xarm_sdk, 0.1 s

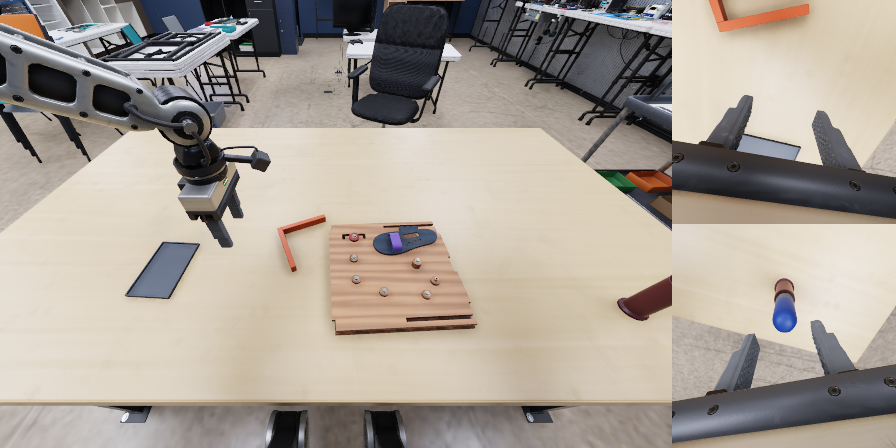R 329 -611 1009, 0 0 -100, 50 -86 0, 56. L 430 200 904, 0 0 -100, -100 -1 0, 64. Base. Head 0 47. Camera 120 0 1242, 68 0 -73, 0 -100 0
right.set_servo_cartesian([329.1, -610.8, 1009.0, 179.7, 0.0, 30.2])
right.set_gripper_position(430)
left.set_servo_cartesian([429.7, 200.1, 903.9, 179.9, 0.1, -89.7])
left.set_gripper_position(496)
base.move(0.0, 0.0, 0.0)
head.move(0.0, 46.9)

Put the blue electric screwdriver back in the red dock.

finish()
